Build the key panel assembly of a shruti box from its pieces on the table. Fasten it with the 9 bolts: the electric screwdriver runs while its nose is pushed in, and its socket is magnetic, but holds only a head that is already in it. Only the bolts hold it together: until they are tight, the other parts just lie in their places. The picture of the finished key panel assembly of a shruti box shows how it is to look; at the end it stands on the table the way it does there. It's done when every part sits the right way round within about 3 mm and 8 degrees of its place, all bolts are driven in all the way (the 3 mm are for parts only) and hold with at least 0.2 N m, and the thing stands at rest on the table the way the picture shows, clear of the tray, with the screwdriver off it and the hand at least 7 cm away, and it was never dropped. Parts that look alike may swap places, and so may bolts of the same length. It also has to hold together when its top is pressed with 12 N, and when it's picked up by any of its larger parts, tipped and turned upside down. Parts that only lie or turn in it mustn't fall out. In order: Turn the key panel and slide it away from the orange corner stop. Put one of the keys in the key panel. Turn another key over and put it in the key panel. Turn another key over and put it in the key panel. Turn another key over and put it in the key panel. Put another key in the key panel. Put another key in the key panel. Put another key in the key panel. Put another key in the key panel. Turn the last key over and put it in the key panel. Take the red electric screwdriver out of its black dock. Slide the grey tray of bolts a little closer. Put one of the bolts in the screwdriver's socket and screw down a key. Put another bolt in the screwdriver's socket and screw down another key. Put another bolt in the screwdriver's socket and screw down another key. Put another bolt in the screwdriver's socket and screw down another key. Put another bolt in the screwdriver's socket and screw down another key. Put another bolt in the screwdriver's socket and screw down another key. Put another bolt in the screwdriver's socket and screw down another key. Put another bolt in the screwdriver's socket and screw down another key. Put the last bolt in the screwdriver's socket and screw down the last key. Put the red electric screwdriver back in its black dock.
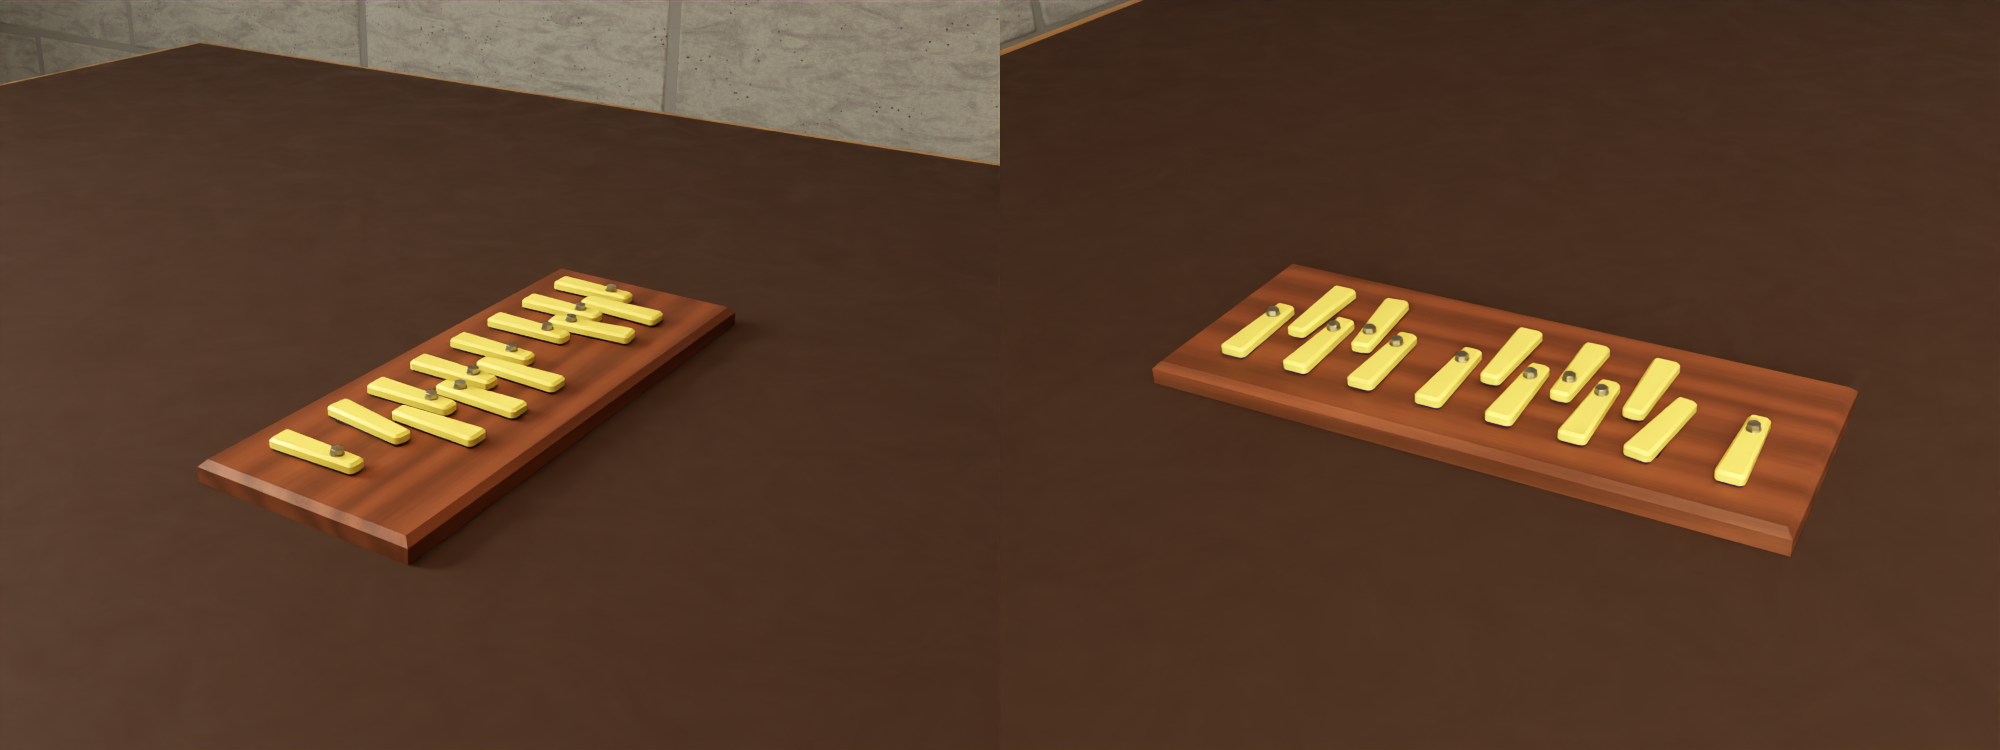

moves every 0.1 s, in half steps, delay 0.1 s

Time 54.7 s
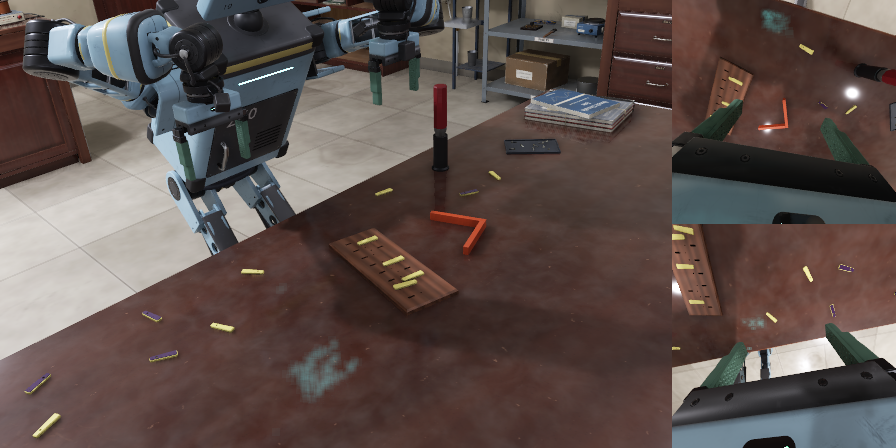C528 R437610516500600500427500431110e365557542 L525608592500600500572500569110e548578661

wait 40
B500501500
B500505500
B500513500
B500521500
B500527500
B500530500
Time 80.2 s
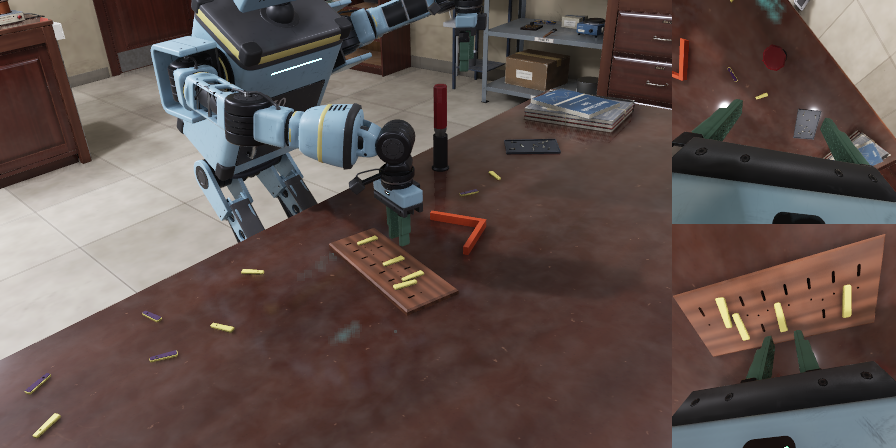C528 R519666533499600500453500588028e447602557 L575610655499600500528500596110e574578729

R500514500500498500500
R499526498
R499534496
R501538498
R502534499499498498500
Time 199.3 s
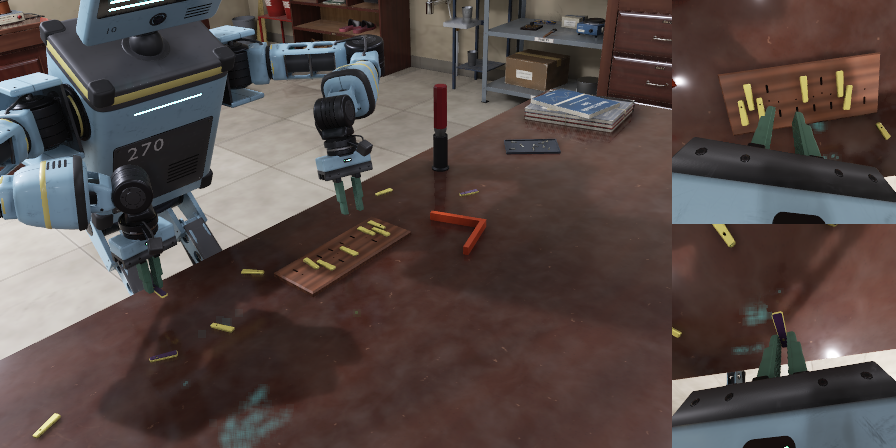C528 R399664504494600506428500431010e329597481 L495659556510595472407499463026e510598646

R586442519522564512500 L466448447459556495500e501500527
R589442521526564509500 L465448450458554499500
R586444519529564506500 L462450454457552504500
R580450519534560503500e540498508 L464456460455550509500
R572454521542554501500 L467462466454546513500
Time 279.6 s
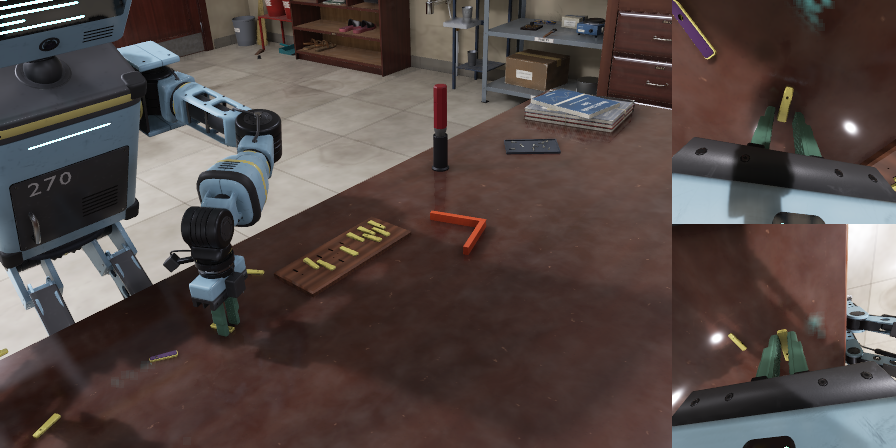C528 R345658447499600500431499573012e268598446 L435680487500600500541500591026e450614561

L500500500500500500474
hold
hold
hold
hold
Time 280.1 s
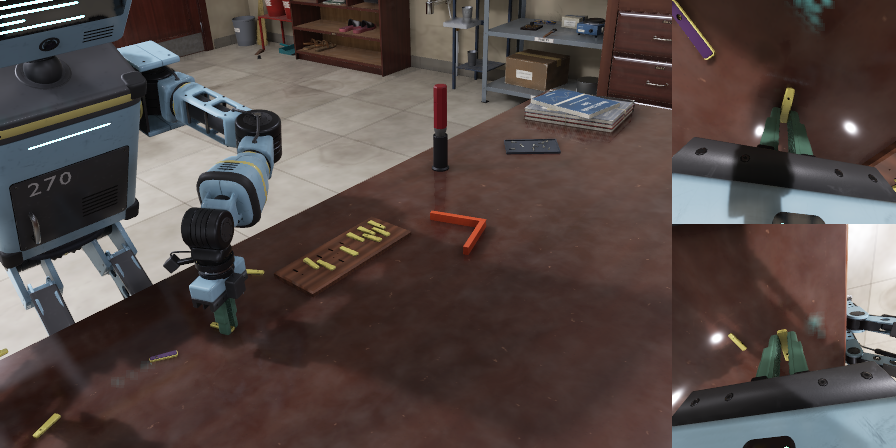C528 R345658447499600500431499573012e268598446 L435680487500600500541500591012e450614561

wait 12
R507500504500504500500 L500494500
R517500508500510500500 L500486500
R532502518500522500500 L501472502
R547504526500532500500 L502460508
R564506534500540500500 L509454524501498502500
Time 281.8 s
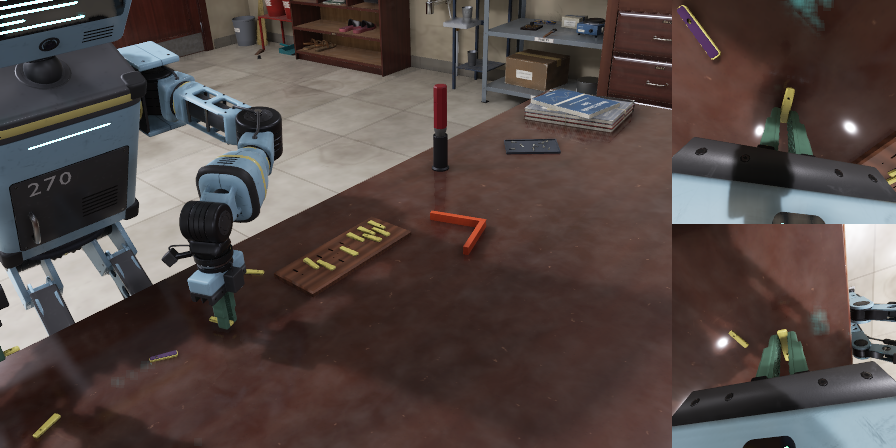C528 R350658450499600500441499580012e272599445 L435676487500600500541500591012e451612561

R575506537500546500500 L517454545
R577506539499550498500 L525466566500496500500
R576506541499550498500e582498496 L530476583500496500500
R576504541500550500500 L532480593501494502500
R577502539500550500500 L533484597501494502500
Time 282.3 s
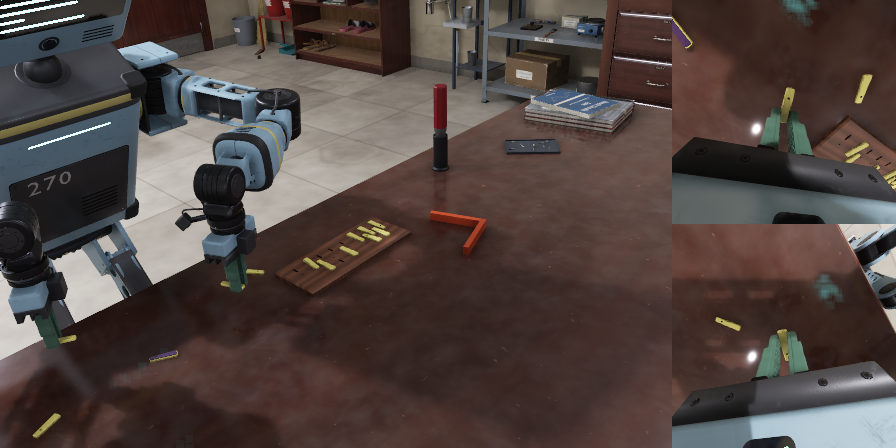C528 R370660460500600500481500598012e293600442 L441666503500600499538501592012e460607575

R577504539500550500500 L536488598502494499500
R577502539498550499500 L535486596502494499500
R578504540499550498500 L535486596
R578508542500552500500 L536486598501496502500
R576508541500550500500e580502527 L535484596501494502500
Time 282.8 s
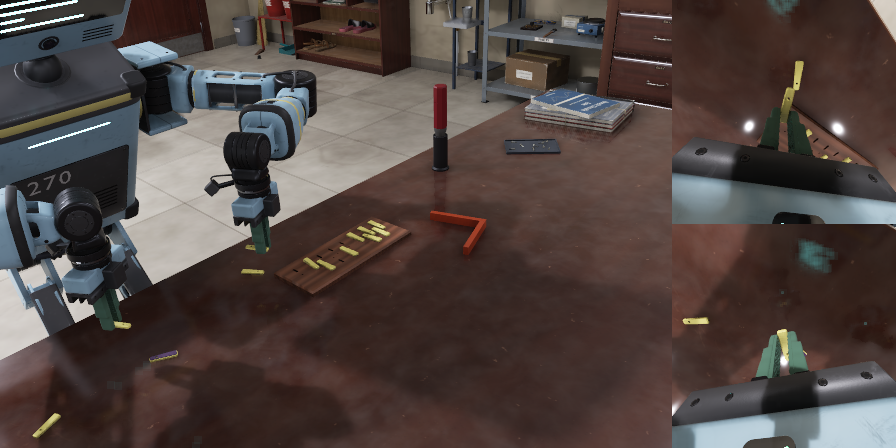C528 R391661471499600500529500596012e317601445 L451662530500600500534500594012e468605602

R575506539499550498500 L534482592500494500500e498484598
R570504534499546498500 L534486586502494499500
R559502527500538500500 L532490576
R543506519500530500500 L523496558500498500500
R529504513499520498500 L514496536500498500500
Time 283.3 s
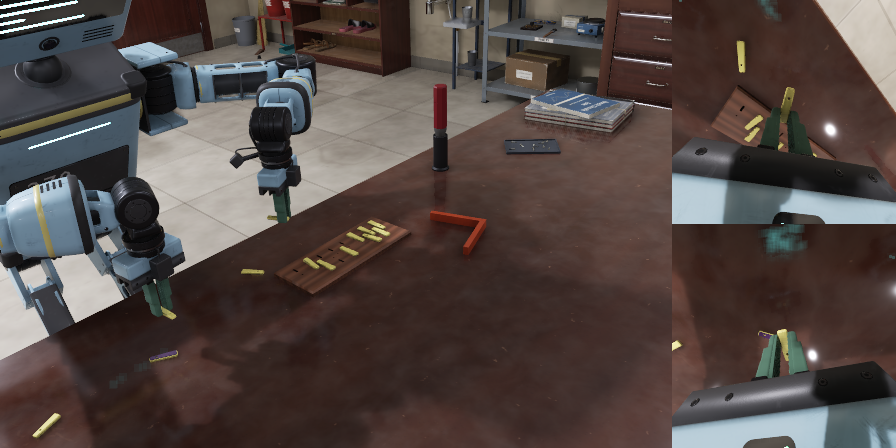C528 R410662480499600500565500576012e337602453 L460658553500600500529500596012e467602628

R514502506 L507496517
R504502501500502500500 L502498506
hold
hold
hold
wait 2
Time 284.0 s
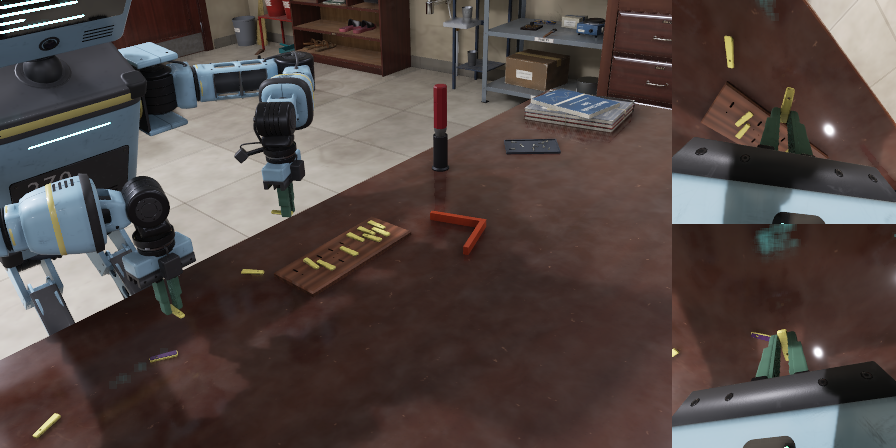C528 R413663481500600500570500571012e340603456 L461658557500600500528500596012e466601634

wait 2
B500502500
B500506500
B500510500
B500514500
B500518500
B500522500
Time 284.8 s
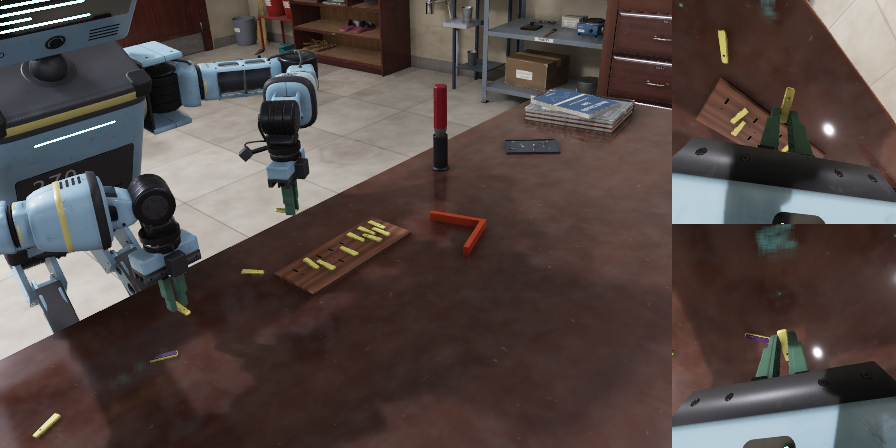C528 R415663484500600500570500571012e343603458 L464658559500600500528500596012e469601636

B500526500
B500529500
B500531501
B500533501
B500535500
